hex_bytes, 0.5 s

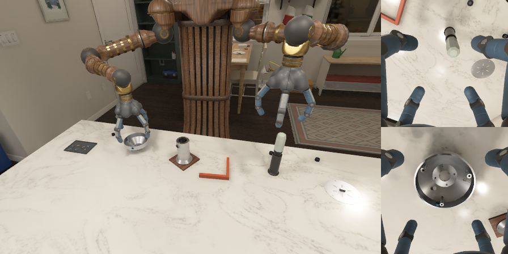R -324 562 888, 0 100 0, 86 0 -51, 165, tips 0 -92 179, 92 0 179, 0 92 179, -92 0 179. L 320 372 663, 0 100 0, 43 0 90, 116, tips 0 68 179, 68 0 179, 0 -68 179, -68 0 179. Base. Camera 1434, -2 53 85, 100 5 0

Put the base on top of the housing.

80080080080080080028780080080080080080080080080080080080077D8408867FF807C979308007247DD6D68007CC80092A7CC92A8007CC800800800
